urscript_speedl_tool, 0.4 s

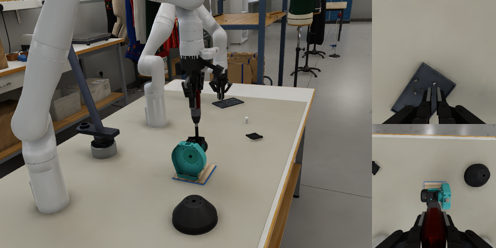R 8 335 975, 0 100 0, -40 0 -92, 30. L 155 549 1649, 0 100 0, -90 0 44, 8. Camera 605, -2 39 92, 100 6 0

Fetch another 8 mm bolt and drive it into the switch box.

speedl(in_tool([0.000, 0.000, 0.000, 0.00, 0.00, 0.00]), a=5) # right
rq_move(254) # right
speedl(in_tool([0.000, 0.000, 0.000, 0.00, 0.00, 0.00]), a=5) # left
rq_move(228) # left
